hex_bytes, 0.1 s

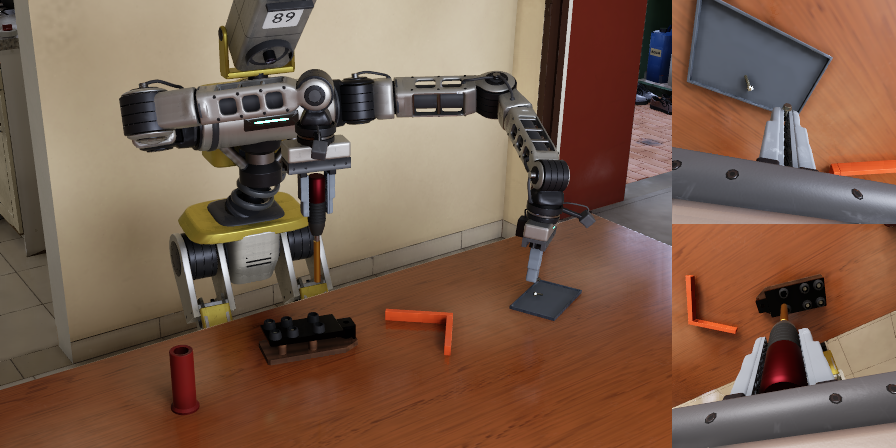R -36 628 1578, 0 100 0, -95 0 -31, 32. L 389 846 1758, -10 99 -4, -38 -7 -92, 4. Base. Camera 916, 0 39 92, 100 0 0

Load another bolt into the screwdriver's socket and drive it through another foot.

800800800800800800CDB77F8AE7C3766795945F24800800800
